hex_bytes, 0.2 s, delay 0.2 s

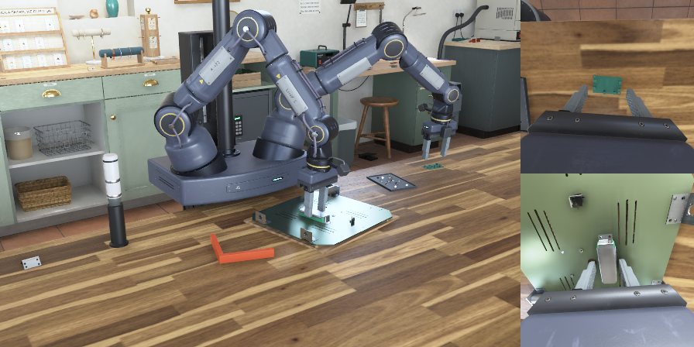R 136 572 1447, -7 99 8, -72 0 -69, 43. L 595 565 1930, -6 99 12, 90 0 43, 72. Base. Camera 614, -1 31 95, 100 2 0

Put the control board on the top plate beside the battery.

7FA80075F8008008009BD8107FB87E800800800596800800800
